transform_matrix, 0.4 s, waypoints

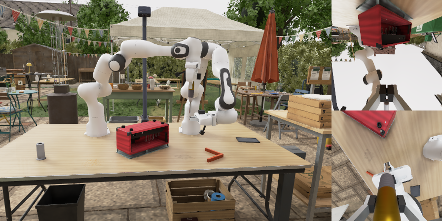R 406 264 1158, -1 -2 -100, -91 40 0, 34. L 407 273 955, -8 -100 -5, 100 -8 0, 2. Camera 1767 -81 1281, -97 14 -19, 13 99 2
right matrix: -0.404 -0.914 -0.010 0.406 -0.914 0.405 -0.023 0.264 0.025 -0.001 -1.000 1.158; gripper: 0.034
left matrix: 0.002 0.997 -0.080 0.407 0.052 -0.080 -0.995 0.273 -0.999 -0.003 -0.052 0.955; gripper: 0.002

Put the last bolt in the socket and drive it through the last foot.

right matrix: -0.404 -0.915 -0.009 0.407 -0.914 0.404 -0.023 0.264 0.025 -0.001 -1.000 1.147; gripper: 0.024
left matrix: 0.002 0.997 -0.080 0.406 0.052 -0.080 -0.995 0.273 -0.999 -0.002 -0.052 0.955; gripper: 0.005
